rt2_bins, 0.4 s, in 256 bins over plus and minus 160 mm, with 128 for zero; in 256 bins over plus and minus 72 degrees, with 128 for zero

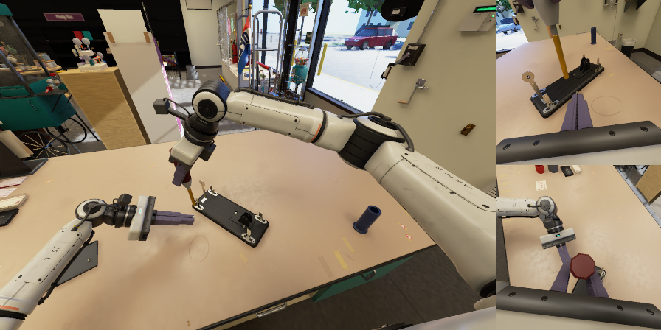R 534 79 243, 24 44 -87, 89 -46 1, 30. L 511 94 61, 2 -87 -50, -100 -3 0, 2. Base. Head -14 40. Camera 153 -21 572, 75 -19 -64, -25 -97 0

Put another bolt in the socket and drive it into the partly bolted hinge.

0 116 136 112 128 128 125 255 128 128 128 128 128 128 254 128 128 128 128 128
